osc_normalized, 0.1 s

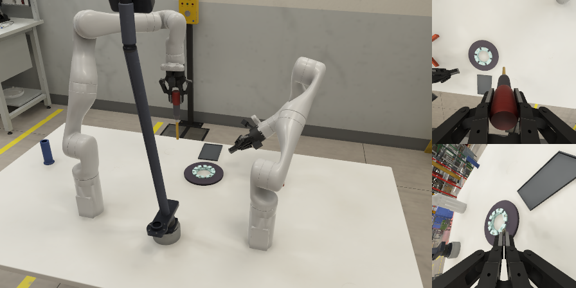R 500 -142 104, -28 78 -57, 70 -24 -67, 2. L 424 98 354, 1 0 -100, -16 99 0, 34. Camera -1001 -411 991, 85 20 -49, 24 -97 2

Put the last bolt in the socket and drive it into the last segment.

[-0.031, -0.014, 0.003, 0.083, -0.085, 0.067, 1.00, 0.010, -0.134, -0.002, 0.000, 0.000, 0.000, 0.43]
